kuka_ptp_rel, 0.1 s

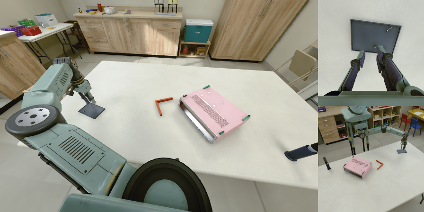R joints -78 100 98 55 77 89 -146, 651 515 72, 0 -1 -100, 18 98 -1, 29. Torso joints 604. Base. Camera 233 11 571, 65 9 -75, 13 -99 0

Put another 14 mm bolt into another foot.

PTP_REL {A1 -0.22, A2 -0.47, A3 0.38, A4 0.00, A5 0.29, A6 -0.82, A7 -2.15}
